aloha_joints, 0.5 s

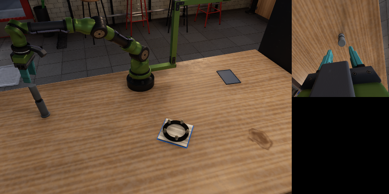R joints 57 44 -40 50 -9 104 -17, 133 -537 253, -3 -13 -99, -98 22 1, 54. Camera 1023 -227 782, -74 19 -65, 26 96 -2
[0.998, 0.764, -0.698, 0.867, -0.149, 1.821, -0.294, 0.57]

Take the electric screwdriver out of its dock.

[0.999, 0.783, -0.727, 0.913, -0.084, 1.747, -0.302, 0.57]
